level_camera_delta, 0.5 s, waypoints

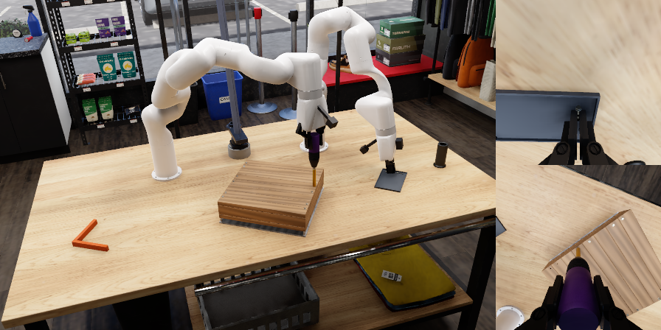R 176 674 1350, 6 100 -8, -82 1 -57, 36. L 507 915 1558, 19 98 -8, 41 0 91, 3. Camera 946, -3 49 87, 100 6 0

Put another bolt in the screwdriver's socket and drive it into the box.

R498473500501500502464 L500500500500500500497
